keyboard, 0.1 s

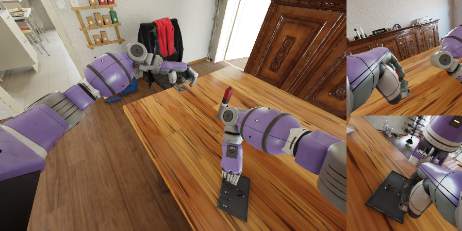R 217 514 188, 15 97 -18, -37 -12 -92, 0, tips 18 39 106, 19 52 108, 6 44 69, -10 41 62. L 62 306 444, 50 83 -25, -85 42 -31, 2, tips 18 -34 106, 18 -59 108, 6 -43 74, -10 -40 66. Base. Head 28 46. Camera 554, 0 72 70, 100 0 0

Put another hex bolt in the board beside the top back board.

-
